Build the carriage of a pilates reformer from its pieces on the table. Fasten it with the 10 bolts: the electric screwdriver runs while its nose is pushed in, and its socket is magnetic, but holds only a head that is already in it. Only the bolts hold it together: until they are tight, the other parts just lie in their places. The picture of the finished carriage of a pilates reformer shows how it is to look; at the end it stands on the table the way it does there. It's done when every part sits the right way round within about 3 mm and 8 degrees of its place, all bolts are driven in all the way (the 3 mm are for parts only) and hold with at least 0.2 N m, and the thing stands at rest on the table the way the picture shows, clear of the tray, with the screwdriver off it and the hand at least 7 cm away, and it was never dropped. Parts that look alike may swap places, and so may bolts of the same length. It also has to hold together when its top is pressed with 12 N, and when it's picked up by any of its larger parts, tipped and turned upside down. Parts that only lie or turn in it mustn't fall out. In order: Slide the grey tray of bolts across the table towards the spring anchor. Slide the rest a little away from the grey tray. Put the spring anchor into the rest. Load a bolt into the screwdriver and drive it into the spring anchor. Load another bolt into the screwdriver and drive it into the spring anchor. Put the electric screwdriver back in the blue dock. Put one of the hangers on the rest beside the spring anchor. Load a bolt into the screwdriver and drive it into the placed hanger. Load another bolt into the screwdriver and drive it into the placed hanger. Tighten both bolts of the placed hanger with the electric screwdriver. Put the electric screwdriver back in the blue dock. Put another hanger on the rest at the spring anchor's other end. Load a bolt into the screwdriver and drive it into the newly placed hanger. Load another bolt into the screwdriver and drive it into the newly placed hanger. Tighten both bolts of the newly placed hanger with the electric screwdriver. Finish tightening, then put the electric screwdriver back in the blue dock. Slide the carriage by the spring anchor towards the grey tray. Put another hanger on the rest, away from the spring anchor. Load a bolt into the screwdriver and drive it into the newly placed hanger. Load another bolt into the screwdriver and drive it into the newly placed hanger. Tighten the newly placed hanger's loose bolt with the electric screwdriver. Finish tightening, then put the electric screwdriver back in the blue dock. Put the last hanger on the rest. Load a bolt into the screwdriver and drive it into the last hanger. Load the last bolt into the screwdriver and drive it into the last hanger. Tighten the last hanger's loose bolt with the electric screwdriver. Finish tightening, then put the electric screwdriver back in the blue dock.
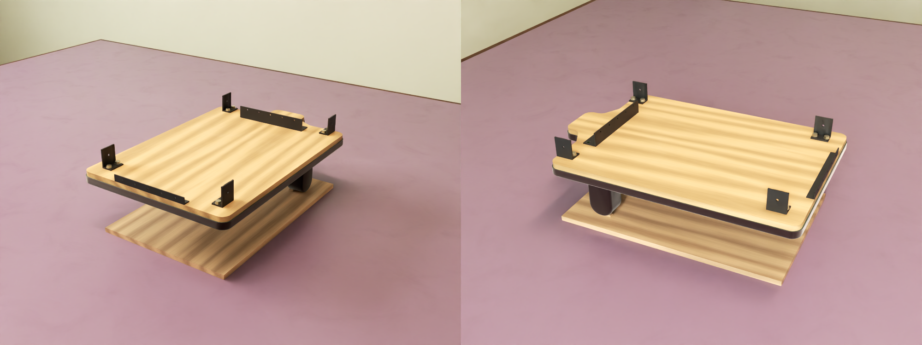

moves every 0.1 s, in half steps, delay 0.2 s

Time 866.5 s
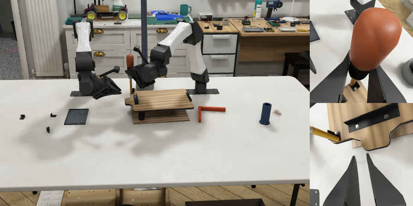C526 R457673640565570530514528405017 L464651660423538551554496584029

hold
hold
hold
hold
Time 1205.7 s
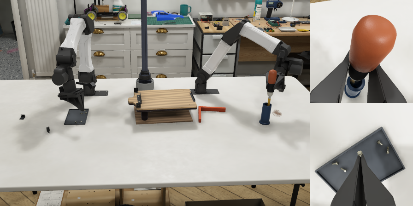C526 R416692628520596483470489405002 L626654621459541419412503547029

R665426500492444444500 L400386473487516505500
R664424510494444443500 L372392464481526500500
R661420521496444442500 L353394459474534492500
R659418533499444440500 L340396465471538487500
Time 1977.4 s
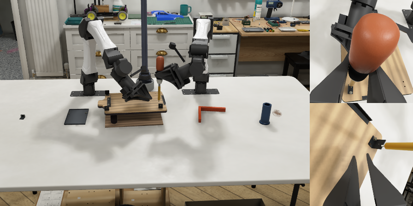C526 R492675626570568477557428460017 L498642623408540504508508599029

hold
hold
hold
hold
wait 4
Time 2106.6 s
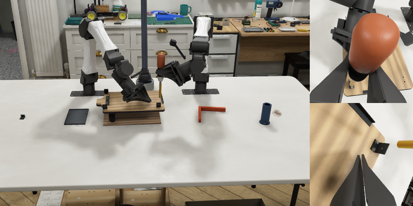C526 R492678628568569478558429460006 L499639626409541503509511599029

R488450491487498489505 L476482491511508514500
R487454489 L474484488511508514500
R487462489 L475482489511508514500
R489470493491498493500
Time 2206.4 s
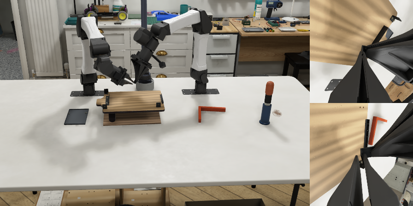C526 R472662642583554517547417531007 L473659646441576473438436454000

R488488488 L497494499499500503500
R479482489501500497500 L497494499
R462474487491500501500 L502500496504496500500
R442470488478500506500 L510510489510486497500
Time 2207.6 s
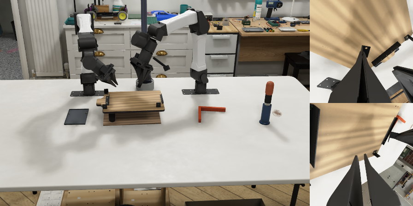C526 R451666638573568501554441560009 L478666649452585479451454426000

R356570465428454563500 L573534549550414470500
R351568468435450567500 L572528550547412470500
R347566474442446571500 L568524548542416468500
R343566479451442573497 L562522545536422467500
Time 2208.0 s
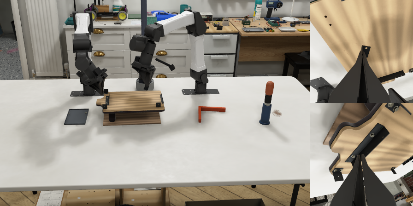C526 R432677636554583488551479583003 L487673656469594488480481404000

R343562486460438577500 L549524536530434468500
R343556493469436577500 L537524527522450471500
R352558502483434573500 L526522517516464476500
R364562511496436568500 L517518509509476480500
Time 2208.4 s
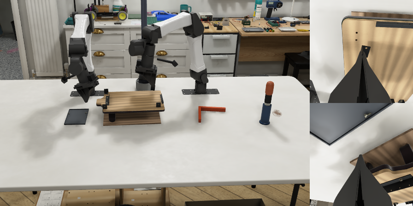C526 R414687635533593484535503593000 L492676661481598496505497400000

R390560514505442555500 L511512503
R416556515512452544500 L507506496
R442548509513464530500
R463540504512476521500
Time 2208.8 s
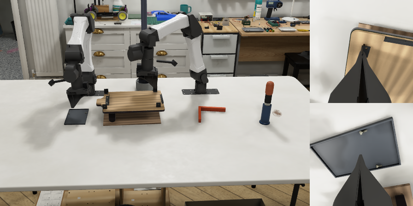C526 R398696639511599488509511599000 L495679664489599500515502401000

R475528501
hold
hold
hold
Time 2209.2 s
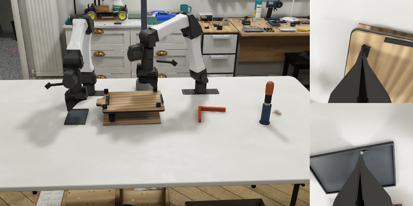C526 R393700639504600494497506600000 L495679664489599500516502401000

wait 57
L504502495
R491510508507500503500 L502506499502498496500
R493510511509500504500 L499508505505500497500
R492512514512500505500 L498510508508500498500
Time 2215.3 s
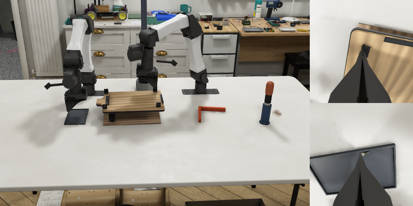C526 R393700639503600494496506600000 L495679664489599500516502401000

R492516514514500503500 L499510510
R492516514514500503500 L500508512510500497500
R495518515514500503500 L503508512
R497518518514500503500 L503512512511500496500
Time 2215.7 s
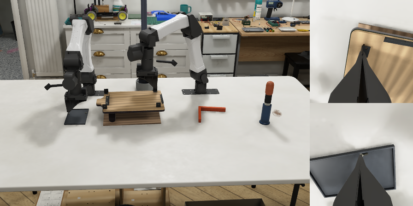C526 R393702640503600497496503600000 L494679664488599501516502401000

R502520522514500503500 L503516512512500493500
R505522525515500502500 L502520511
R509522523 L502520511511500491500
R515514521510502501500 L502518508
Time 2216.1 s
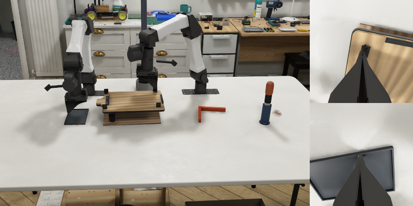C526 R393703640503600499495501600000 L495680665490599502516504401000

R522508517506502499500 L502514508509500495500
R526506517
R527506519
R526502517502504496500
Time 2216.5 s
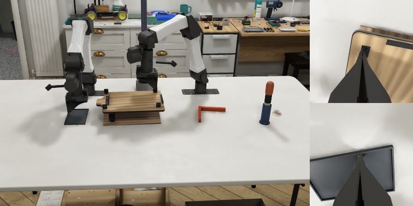C526 R394703640501600499495501600000 L495680665490599503516505401000

R522496513500504496514
R510478501491502496507
R497460488484500496514
R485456486486500497500
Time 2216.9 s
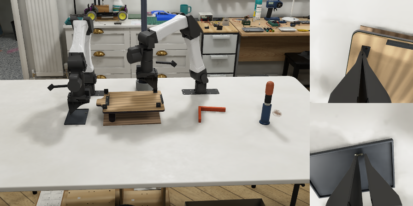C526 R397702640501600499495501600012 L495680665490599503516505401000

R471464490496500498537
R461468493503498498500
R456468496505496497514
R461472500510494497500
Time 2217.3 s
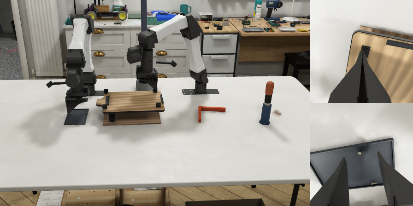C526 R393697639501600494497506600048 L495681665491599503516505401000

R467478508
hold
R493494509509494495500
hold
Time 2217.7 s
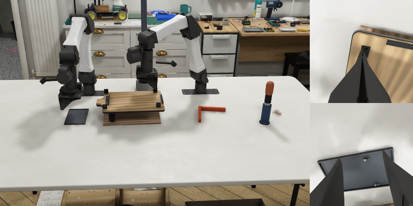C526 R387694638501600495498505600061 L495681665491599503516505401000

hold
hold
hold
hold
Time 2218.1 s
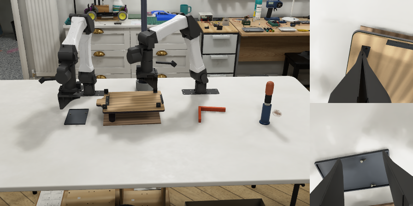C526 R387693640501600498496502600061 L495681665491600503516505401000

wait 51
R506498494500496496496
R515500491493492497500
R528502488488484495496
R540504485482476497500
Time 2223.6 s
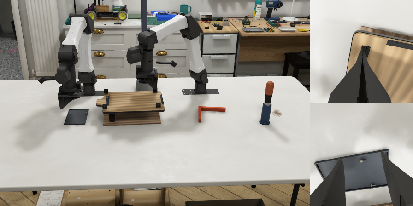C526 R387693640501600497496503600057 L495681665491600504516505401000

R551510484477470497496
R556514481477468497500
R552522478481468495496
R542536484490474494500
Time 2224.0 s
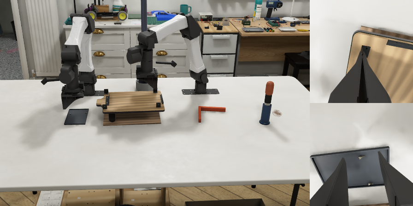C526 R391695640502600494488507599049 L495681665491599504516505401000

R532542491500478496496
R519538493503486498500
R511532496504490500496
R508528498504492500500
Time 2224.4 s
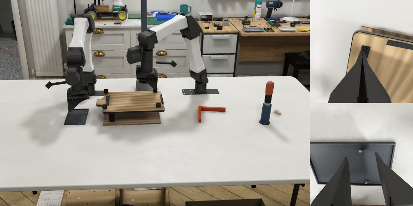C526 R396699639503600491477509597041 L495681665491599504516505401000

R505520501504494500496
hold
R507514500502494499496
hold
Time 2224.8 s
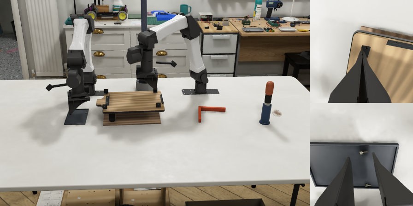C526 R396701639503600493476508597033 L495681665491599504516505401000

R506512499502494499496
hold
R505512501502494499496
hold
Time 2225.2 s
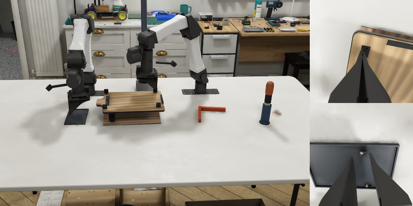C526 R396701638503600492476508597025 L495681665491599504516505401000

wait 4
R505512501502494499503
hold
R505512501502494499497
hold
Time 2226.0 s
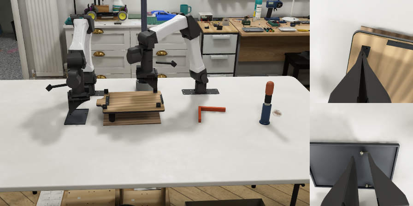C526 R396701638503600492476508597022 L495681665491599504516505401000

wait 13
L501512506
hold
hold
R505510501502496499500
R503508501502498499500
R500508500503500501500
R501510502504500500500
R502514503506500499500
R502516503507500500500
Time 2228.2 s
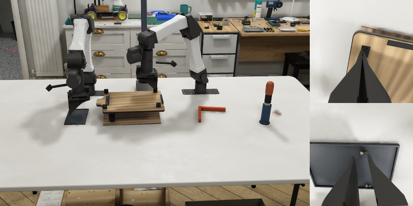C526 R396701638503600492475508597019 L495681665491599504516505401000

R502516503507500500500
R502514503
R502512503506500499500
R502514503506500499500
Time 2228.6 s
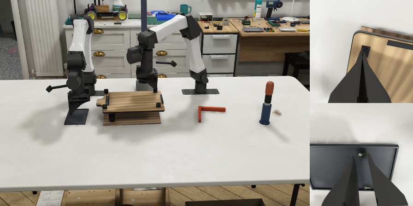C526 R396702639503600495476505597019 L495681665491599504516505401000

R501518506509500499500
R501518506509500499500
R501518506509500499500
R503514505
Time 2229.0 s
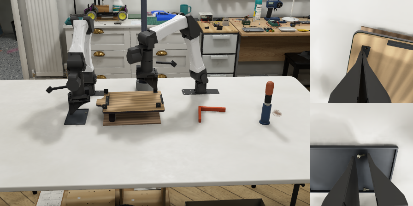C526 R396704640503600497476503597019 L495681665491599504516505401000

R503514505
hold
R502510503
R502500499500500500500
R501494495497500499496
hold
R501494497497500499496
hold
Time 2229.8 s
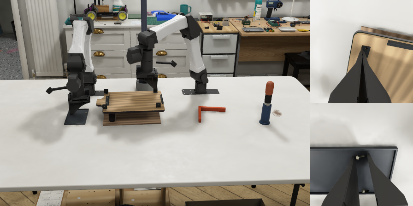C526 R396704639503600498476503597015 L495681665491599504516505401000

R501494497497500499497
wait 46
R499492505497504499500
R494490513497510499500
R491484517496522500500
R487480522495538499500
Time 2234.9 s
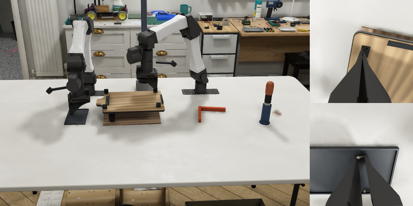C526 R396704639503600497476503597012 L495681665491600504516506401000

R485484530496558498500
R483492538500574496500
R485496546501586495500
R489498548503594493500
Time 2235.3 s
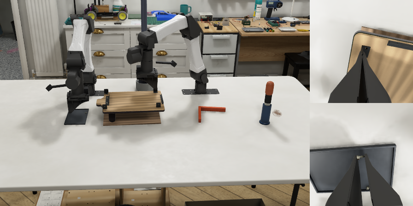C526 R394702640503600493493507600012 L495681665491600504516506401000

R493498551503600493500
R496498551503602493500
R500498551503604493500
R505498548503604493500
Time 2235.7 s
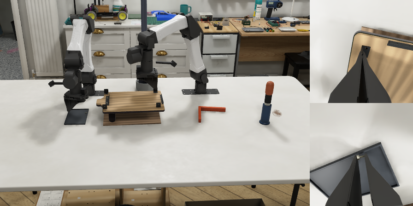C526 R393702645502600493533506594012 L495681665491600504516506401000

R509498546503604493500
R512498544503604493500
R515500540503604493500
R517500536503604493500
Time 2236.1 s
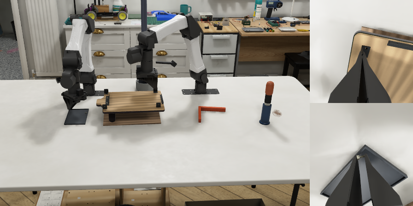C526 R393702649502600493570504572012 L495681665491600504516506401000

R518500534502604492500
R518498531502604492500
R520498525502604492500
R523496519502602492500
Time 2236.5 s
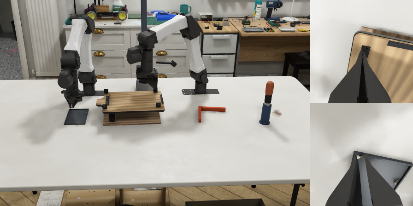C526 R394702652502600493592502540012 L495681665491600504516506401000

R525496515502602492500
R525496511502602492500
R525496506502604492500
R523496503502604492500
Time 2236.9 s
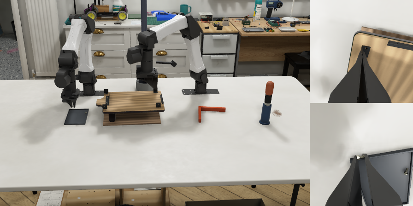C526 R396702653501600493600499498012 L495681665491600504516506401000

R521496499502604492500
R520494495502604492500
R518494492502604492500
R516494488502604492500
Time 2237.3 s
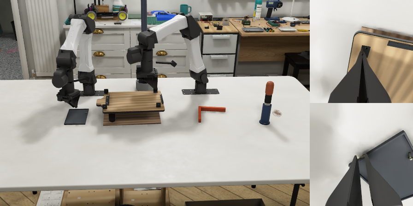C526 R399702653501600492587495451012 L495681665491600504516506401000

R512494486500604493500
R509492483500604493500
R506492483500604493500
R502492480502604492500
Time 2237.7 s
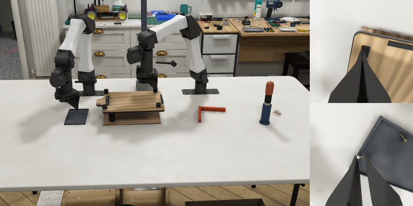C526 R400701650501600492562494422012 L495681665491600504516506401000

R498494480502604492500
R493496481502602492500
R490504483507598491500
R488512488511592491500
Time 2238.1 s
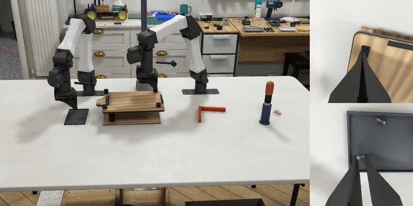C526 R400701647500600492523492403012 L495681665491600504516506401000

R492520498515574491500
R496526505517556490500
R498526504515538491500
R497518499510524494500
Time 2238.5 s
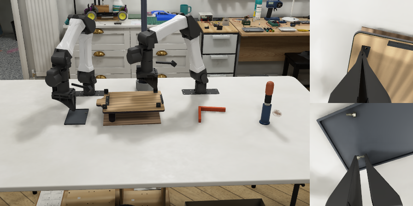C526 R398702644501600494483494402012 L495681665491600504516506401000

R496510498505516497500
hold
hold
R496504498502508499497
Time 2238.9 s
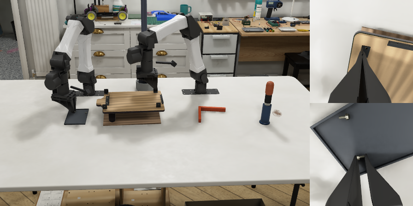C526 R398703644502600497476498403012 L495681665491600504516506401000

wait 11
R498498497500504500500
R500492496497500502508
R500490496
hold
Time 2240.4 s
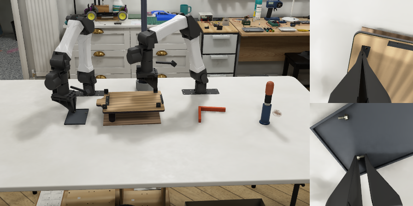C526 R398703644502600497475498403012 L495681665491600504516506401000

hold
hold
R496484486490498503500
R499476482489494504500
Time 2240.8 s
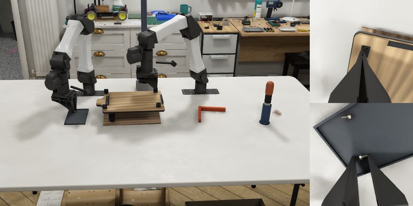C526 R398703644502600499475499403020 L495681665491600504516506401000

R500470481487486505500
R499466479483476507503
R503472482487460505503
R508480486491444505497
R510488489494428506496
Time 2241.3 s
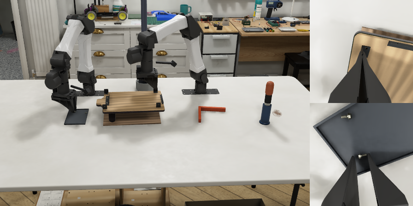C526 R399702644501600496479496402023 L495681665491600504516506401000

R511492496496414505496
R509498499499406505500
R506500499500402504500
R503500498499400505500
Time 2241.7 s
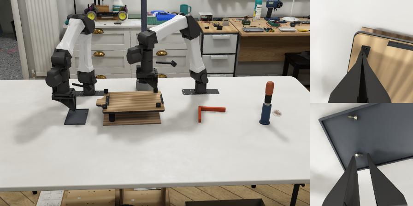C526 R400700643501600493508493401017 L495681665491600504516506401000

R501500495499400505497
R499500494499398505507
R497500490499398505500
R493500488499398505500
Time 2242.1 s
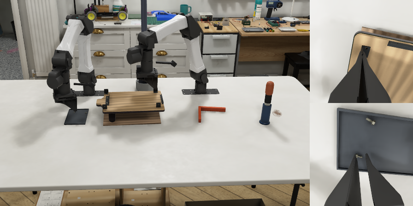C526 R401700643501600493543494410014 L495681665491600504516506401000

R492500486497398507500
R491500485499404505500
R490500483499410505503
R490500483499426505500
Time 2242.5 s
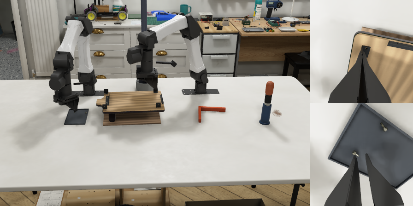C526 R401701642501600493580495440014 L495681665491600504516506401000

R490500487499440503496
R494500490499458503500
R495500491501472502497
hold
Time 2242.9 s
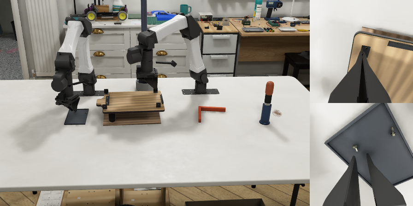C526 R400701641502600493594496466015 L495681665491600504516506401000

R499500491500488500500
hold
hold
hold
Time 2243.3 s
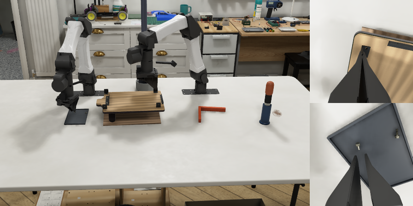C526 R399701640502600493597497475012 L495681665491600505516506401000

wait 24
R501502495
R502504499502498499500
R501508502504500500500
R500512504506500499500
R501516506508500498500
R501518506
R504518507509500499500
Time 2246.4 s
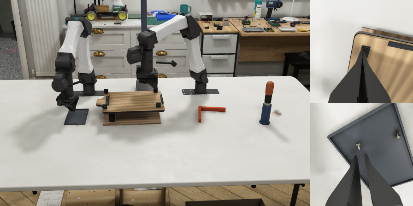C526 R399701640502600493597497476012 L495681665491600505516506401000

R503516505
R503516505508500498500
R501518506508500498500
R502518508508500498500
